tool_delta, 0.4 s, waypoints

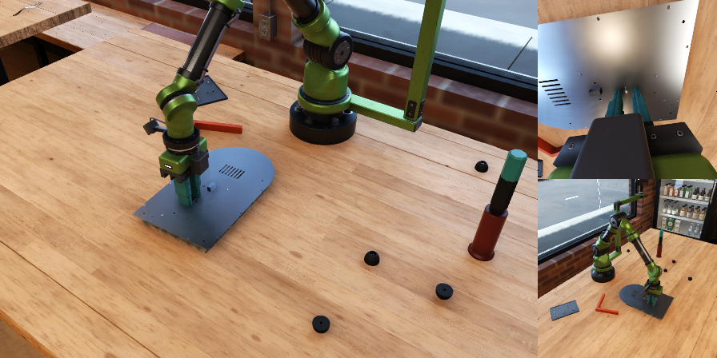R -165 682 782, 0 100 -1, -47 0 -88, 20. Camera 720, 0 63 77, 100 0 0

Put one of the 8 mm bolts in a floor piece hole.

R500499498500499500480
